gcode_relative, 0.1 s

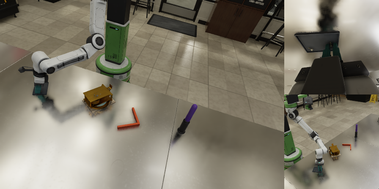R 871 -122 18, 18 -21 -96, 77 64 0, 13. Base. Camera 1498 596 846, -73 -10 -68, -28 94 17

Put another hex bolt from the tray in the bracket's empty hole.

G91 G1 X0.0 Y0.0 Z0.0 A0.0 B0.0 C0.0 S0.0
